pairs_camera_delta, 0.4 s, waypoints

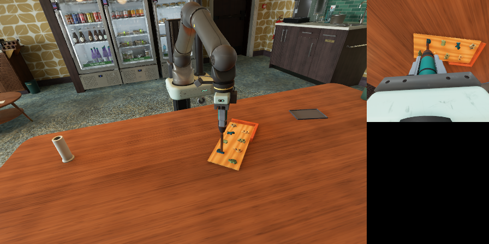R 147 -6 670, 10 85 52, 30 -52 80, 33. Base. Camera 522, -8 -85 -53

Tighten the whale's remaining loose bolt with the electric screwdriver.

position x=+0 y=+5 z=+3 rotation rx=+0.0 ry=-0.1 rz=+0.1 grip=-10
